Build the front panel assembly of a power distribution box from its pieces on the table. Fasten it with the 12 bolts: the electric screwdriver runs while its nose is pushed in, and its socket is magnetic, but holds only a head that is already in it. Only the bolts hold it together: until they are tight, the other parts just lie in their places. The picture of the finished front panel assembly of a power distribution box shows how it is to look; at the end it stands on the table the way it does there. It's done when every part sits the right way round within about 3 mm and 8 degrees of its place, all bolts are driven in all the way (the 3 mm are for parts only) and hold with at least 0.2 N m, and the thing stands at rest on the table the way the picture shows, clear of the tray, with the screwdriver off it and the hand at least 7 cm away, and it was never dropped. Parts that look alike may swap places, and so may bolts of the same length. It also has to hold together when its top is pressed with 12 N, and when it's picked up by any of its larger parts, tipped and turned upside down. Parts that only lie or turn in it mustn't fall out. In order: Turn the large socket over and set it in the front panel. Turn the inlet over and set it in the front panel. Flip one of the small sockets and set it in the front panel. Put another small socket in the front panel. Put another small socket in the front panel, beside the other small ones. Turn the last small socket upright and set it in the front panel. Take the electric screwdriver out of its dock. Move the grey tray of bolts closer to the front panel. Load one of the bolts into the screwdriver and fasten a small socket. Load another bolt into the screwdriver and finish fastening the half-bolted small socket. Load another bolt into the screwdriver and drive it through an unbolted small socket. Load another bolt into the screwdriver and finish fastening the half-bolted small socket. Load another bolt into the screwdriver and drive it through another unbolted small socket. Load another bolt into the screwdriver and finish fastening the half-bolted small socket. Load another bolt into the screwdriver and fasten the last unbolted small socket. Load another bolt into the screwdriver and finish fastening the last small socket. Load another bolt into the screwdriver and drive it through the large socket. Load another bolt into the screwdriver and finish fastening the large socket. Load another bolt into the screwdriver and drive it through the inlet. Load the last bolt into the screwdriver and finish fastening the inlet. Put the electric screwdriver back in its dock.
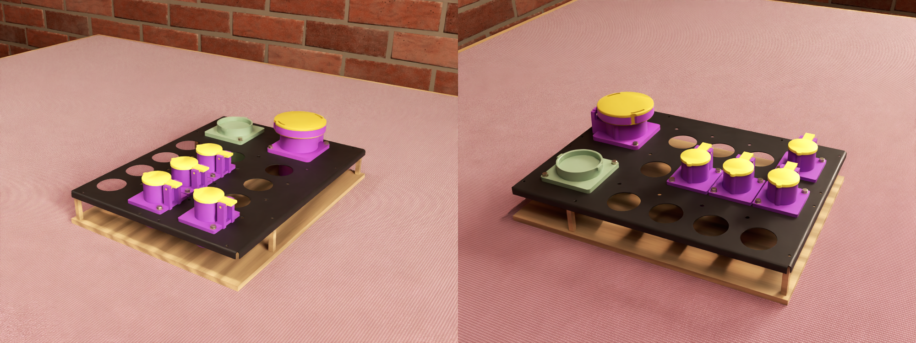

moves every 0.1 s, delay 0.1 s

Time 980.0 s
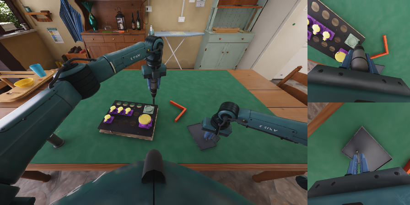C544 R568632320501600504405500530009e622560268 L497587368500600500597500525035e444541315 E500544

R501500500501491499500
R501500500500496499500
hold
hold
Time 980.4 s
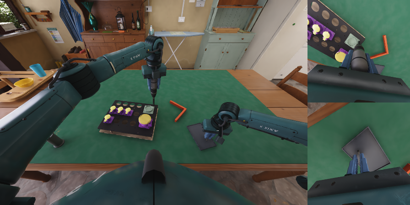C544 R568632320502600505402501518009e622560267 L497587368500600500597500525035e444541315 E500544

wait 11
R500500500500501500500
R499502500500503500500
R499504501500505500500
R499505501
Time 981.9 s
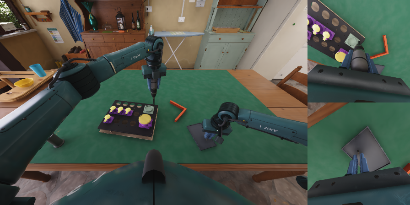C544 R568632320502600504402501522009e621560268 L497587368500600500597500525035e444541315 E500544

R500504500
R500504499
R500504500
R500503500
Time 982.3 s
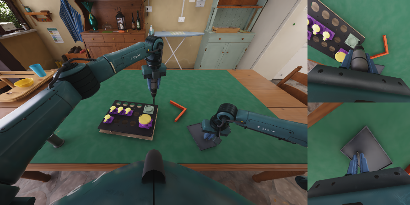C544 R568634320502600504403501524009e621561268 L497587368500600500597500525035e444541315 E500544

R500502500
R500502499
hold
R499501500
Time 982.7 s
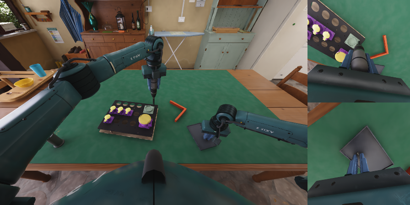C544 R568635320502600504403501524009e621561268 L497587367500600500597500525035e444541315 E500544

R499501500
R500502500
R500500500
hold
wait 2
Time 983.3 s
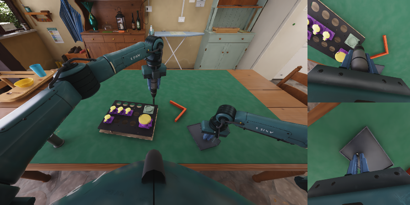C544 R568635320502600504403501523009e621561268 L497587368500600500597500525035e444541315 E500544

hold
hold
R500500500500500500491
hold
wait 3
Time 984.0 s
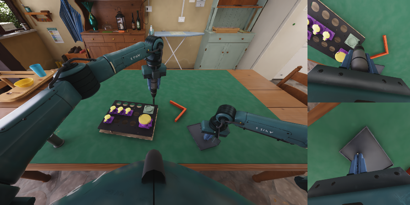C544 R568635320502600504403501523001e621561268 L497587367500600500597500525035e444541315 E500544

hold
hold
hold
hold
